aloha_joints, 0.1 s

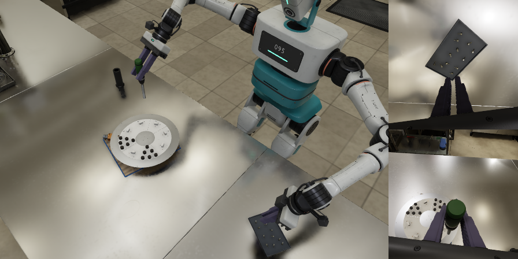R joints 120 61 -109 104 -107 62 50, 615 -328 306, 70 -2 -71, -3 -100 0, 30. L joints 82 59 -92 70 -72 68 121, 562 371 73, 17 -33 -93, 91 42 1, 10. Torso joints 325. Base. Camera 1029 515 1025, -43 -49 -76, -77 64 1
[1.431, 1.032, -1.604, 1.230, -1.264, 1.179, 2.113, 0.08, 2.089, 1.071, -1.902, 1.823, -1.876, 1.088, 0.878, 0.24, 0.325, 0.000, 0.000, 0.000]

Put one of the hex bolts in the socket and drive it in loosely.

[1.463, 0.982, -1.643, 1.137, -1.336, 1.246, 2.168, 0.08, 2.108, 0.971, -1.907, 1.822, -1.841, 1.065, 0.907, 0.00, 0.319, 0.000, 0.000, 0.000]
